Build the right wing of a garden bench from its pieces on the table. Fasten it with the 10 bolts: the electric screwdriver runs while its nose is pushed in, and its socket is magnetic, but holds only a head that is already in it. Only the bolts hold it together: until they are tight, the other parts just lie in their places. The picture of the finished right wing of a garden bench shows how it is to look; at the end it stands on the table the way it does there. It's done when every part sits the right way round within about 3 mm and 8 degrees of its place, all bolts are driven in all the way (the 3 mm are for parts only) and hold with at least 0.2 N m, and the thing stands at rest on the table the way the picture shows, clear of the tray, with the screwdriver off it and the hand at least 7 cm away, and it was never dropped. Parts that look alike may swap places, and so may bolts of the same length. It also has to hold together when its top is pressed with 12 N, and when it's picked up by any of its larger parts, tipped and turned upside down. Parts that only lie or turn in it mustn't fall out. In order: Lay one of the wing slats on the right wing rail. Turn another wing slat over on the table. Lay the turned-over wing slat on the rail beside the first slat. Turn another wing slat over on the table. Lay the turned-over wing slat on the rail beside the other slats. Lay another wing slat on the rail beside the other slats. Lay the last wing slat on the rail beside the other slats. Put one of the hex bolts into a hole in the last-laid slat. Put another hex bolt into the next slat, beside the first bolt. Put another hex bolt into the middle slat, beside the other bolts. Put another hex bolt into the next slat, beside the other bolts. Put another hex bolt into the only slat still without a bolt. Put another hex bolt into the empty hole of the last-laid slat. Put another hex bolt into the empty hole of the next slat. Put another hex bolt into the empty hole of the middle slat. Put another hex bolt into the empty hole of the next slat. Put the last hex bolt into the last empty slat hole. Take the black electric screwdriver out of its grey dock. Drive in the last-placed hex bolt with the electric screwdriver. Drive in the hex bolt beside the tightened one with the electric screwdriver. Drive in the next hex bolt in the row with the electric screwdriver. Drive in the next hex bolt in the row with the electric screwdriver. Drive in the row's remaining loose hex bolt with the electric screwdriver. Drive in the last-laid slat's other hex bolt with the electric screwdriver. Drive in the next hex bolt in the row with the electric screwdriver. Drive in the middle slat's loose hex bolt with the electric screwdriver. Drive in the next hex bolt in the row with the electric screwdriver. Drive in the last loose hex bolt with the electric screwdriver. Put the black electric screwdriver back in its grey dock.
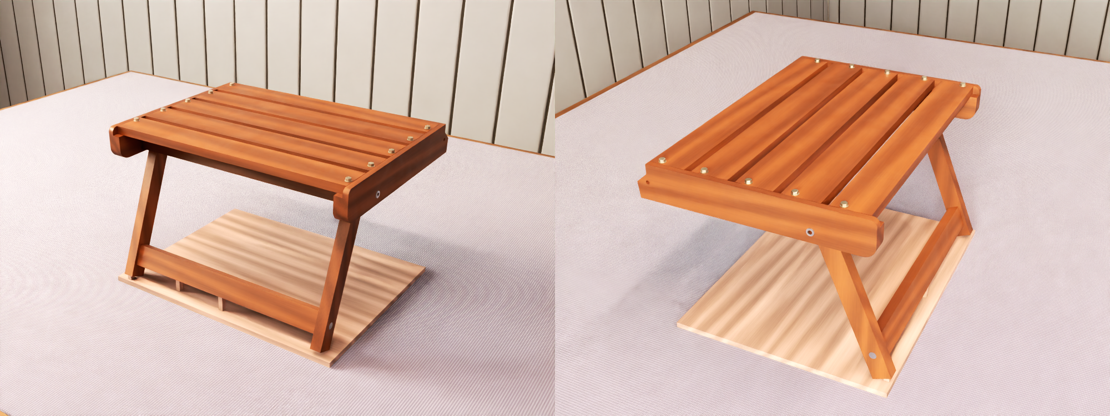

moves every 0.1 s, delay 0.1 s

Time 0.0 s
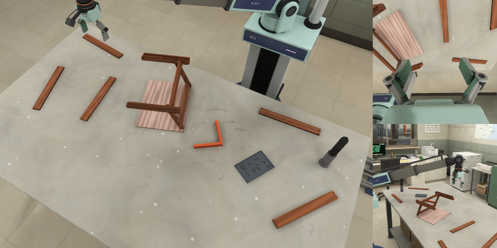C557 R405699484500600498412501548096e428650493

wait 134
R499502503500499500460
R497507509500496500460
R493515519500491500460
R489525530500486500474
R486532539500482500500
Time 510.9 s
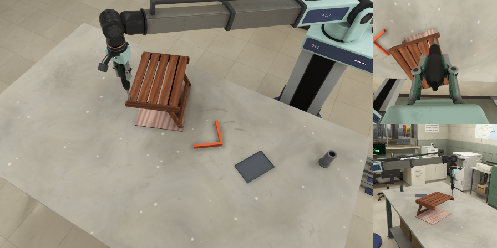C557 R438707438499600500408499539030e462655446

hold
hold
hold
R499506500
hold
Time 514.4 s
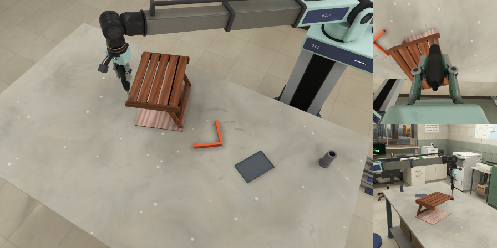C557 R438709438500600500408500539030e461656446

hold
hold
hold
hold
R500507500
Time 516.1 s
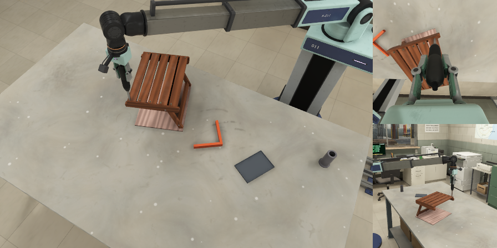C557 R438709438499600500408499539030e462656446

R506476499
R513475498
R522484497
R526494496
R524498497
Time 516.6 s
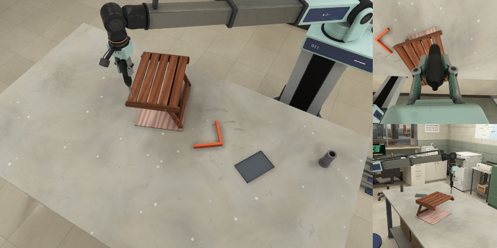C557 R442701438500600500408499539030e465649446

R517498498
R509499500500500499500
R503500500
hold
hold
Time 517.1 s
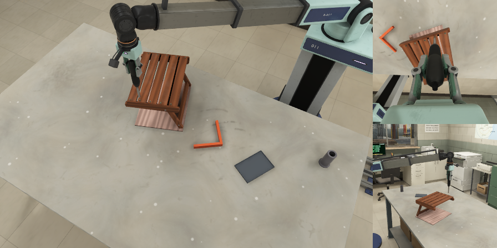C557 R449701437500600500408500539030e472649445

hold
hold
hold
hold
hold
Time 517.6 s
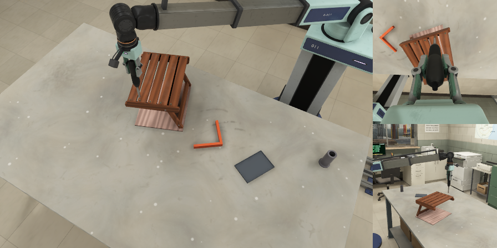C557 R449701437500600500408500539030e472649445

hold
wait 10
R500500500
R499504500
R499506500
R499506500
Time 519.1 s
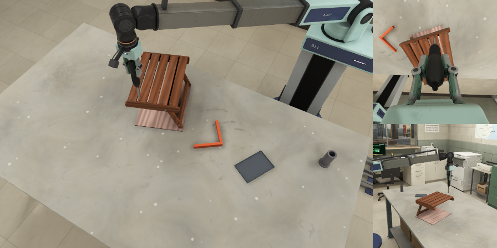C557 R448701437500600500408500539030e472649445

R500504500
R500502500
R500502500
R500502500
R500503500
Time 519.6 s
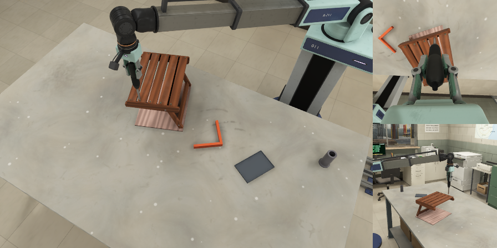C557 R448704437500600500408500539030e471651445

R500503500
R500502500
R500502500
R501502500
R501503500
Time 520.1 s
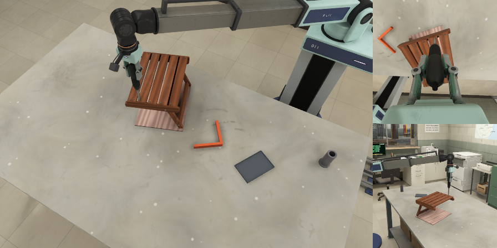C557 R448705437500600500408500539030e471653445

R500502500
R500502500
R500503500
R500504500
R500505500
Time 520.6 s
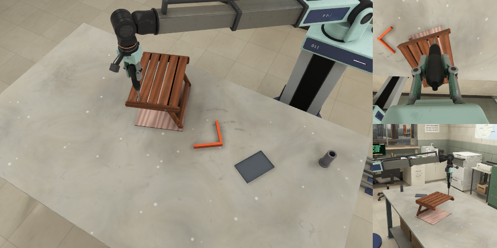C557 R448706437500600500408500539030e471654445

hold
hold
hold
hold
hold
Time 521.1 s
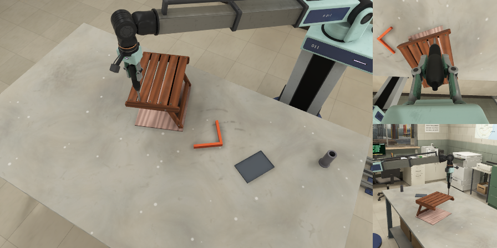C557 R448707437500600500408500539030e471654445

hold
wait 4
R500503500
R501504500
hold
R501504500
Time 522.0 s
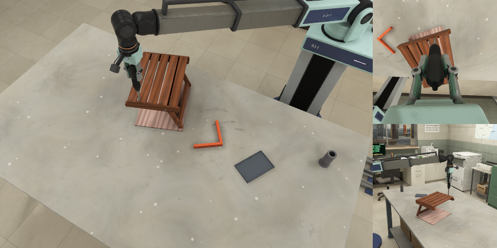C557 R448707437500600500408500539030e472654445

R500504500
R500505500
hold
hold
hold
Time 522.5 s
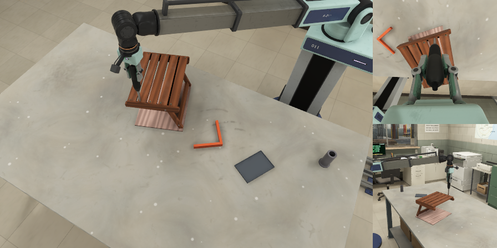C557 R448707437500600500408500539030e472655445

hold
R500505500
hold
hold
hold
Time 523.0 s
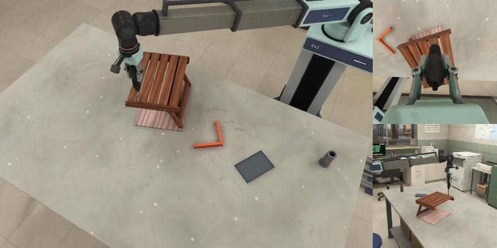C557 R448707437500600500408500539030e472655445

R500505500
hold
hold
hold
R500505500
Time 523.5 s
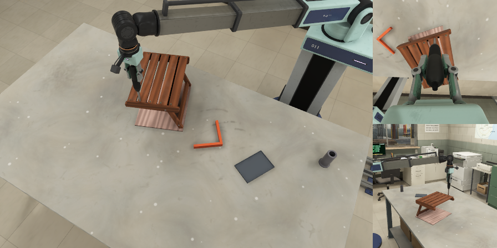C557 R449708437500600500408500539030e472655445

hold
hold
hold
R500505500
hold
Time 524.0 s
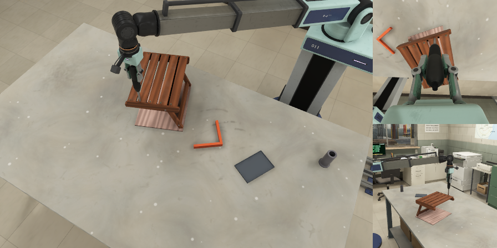C557 R449708437500600500408500539030e472655445

hold
hold
R500505500
hold
hold
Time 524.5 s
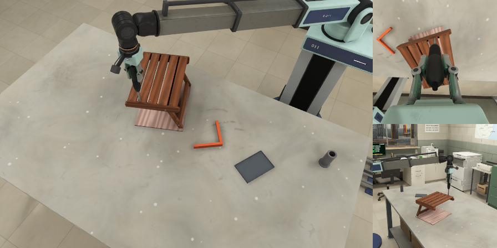C557 R449708437500600500408500539030e472656445

hold
R500505500
hold
hold
R500505500
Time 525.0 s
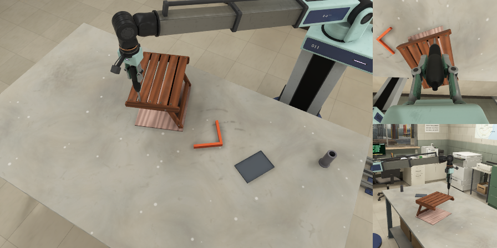C557 R449708437500600500408500539030e472656445

hold
hold
R499505500
hold
R500506500
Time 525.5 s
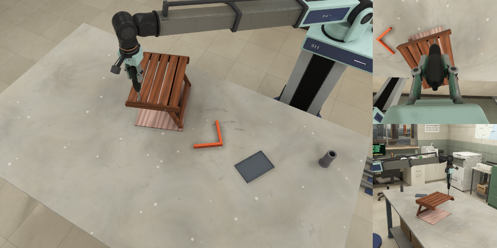C557 R449708437500600500408500539030e472656445

R500505500
R500505500
hold
hold
R500505500
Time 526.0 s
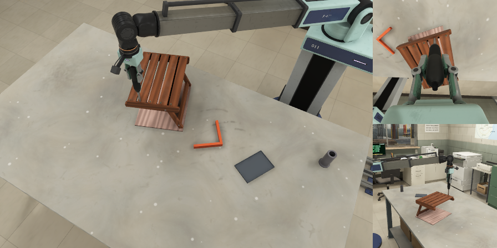C557 R449708437500600500408500539030e472656445

hold
R500506500
hold
hold
hold
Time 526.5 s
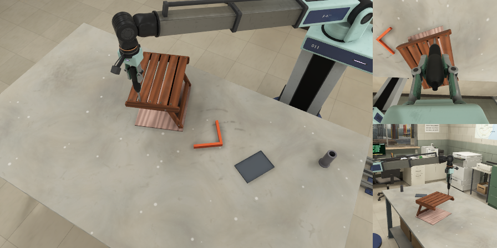C557 R449709437500600500408500539030e472656445

hold
hold
hold
hold
R500506500
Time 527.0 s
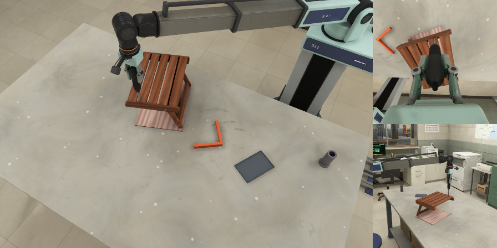C557 R449709437500600500408500539030e472656445

hold
R500505500
hold
hold
hold
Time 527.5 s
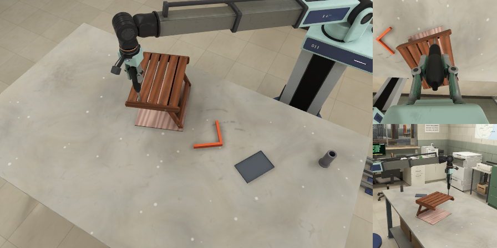C557 R449709437500600500408500539030e472656445

R499506500
hold
hold
hold
hold
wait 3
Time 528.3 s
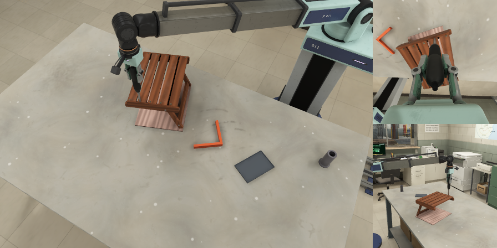C557 R449709437500600500408500539030e472656445

hold
R500499500
R500484500
R503474499
R510473498
R519480498
R526491497
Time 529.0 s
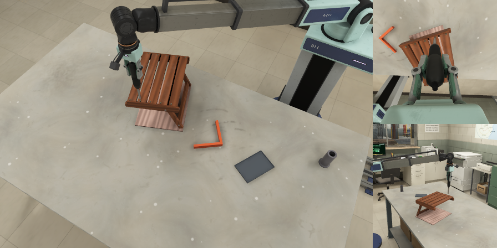C557 R450702436500600500408500539030e473650445

R526496497
R521498498
R512500498
R505500499
hold
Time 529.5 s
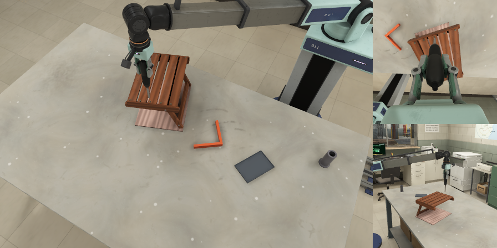C557 R459700435500600500408500539030e482648444

hold
hold
hold
hold
hold
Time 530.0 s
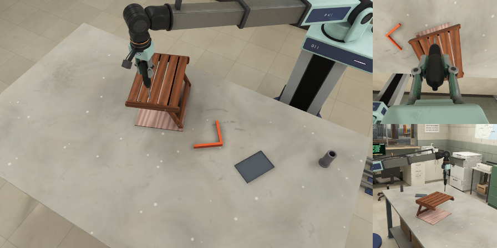C557 R460700435501600500408500539030e482648444

hold
hold
hold
hold
hold
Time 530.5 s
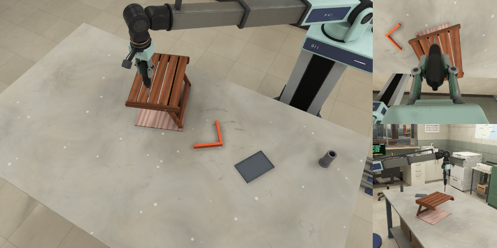C557 R459700435501600500408500539030e482648444

hold
hold
hold
hold
hold
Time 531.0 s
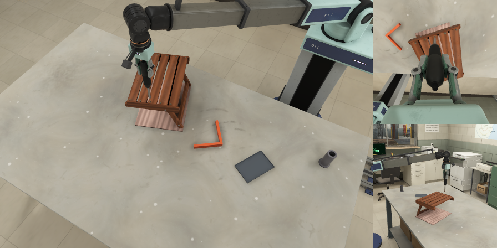C557 R459700435501600500408500539030e482648444

hold
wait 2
R500502500
R499506500
R498508500
R499506500
